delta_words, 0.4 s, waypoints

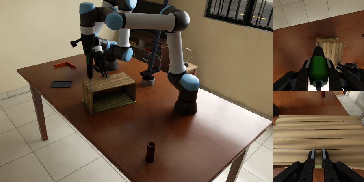R -182 695 1448, 36 70 -61, -86 0 -51, 14. L -242 515 1250, -1 100 0, -51 0 86, 33. Camera 1638, 2 49 87, 100 -4 0

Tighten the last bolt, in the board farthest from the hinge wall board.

R down 2 tipaway 0 L down 4 tipaway 0 close 10
